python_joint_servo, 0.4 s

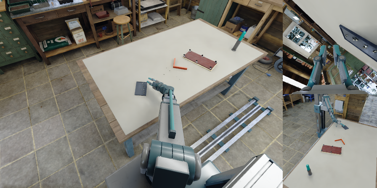R joints 44 63 53 52 91 -42 23, 630 -341 78, 94 3 -33, -26 67 -70, 17. Torso joints 680. Base. Camera 18 130 902, 51 -33 -79, -54 -84 0
arm.servo_j([0.763, 1.098, 0.053, 0.052, 1.591, -0.732, 0.398])
arm.gripper.move(0.017)
torso.move(0.680)
base.move(0.000, 0.000, 0.000)

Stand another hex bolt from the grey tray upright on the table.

arm.servo_j([0.656, 1.012, 0.030, 0.030, 1.897, -0.530, 0.744])
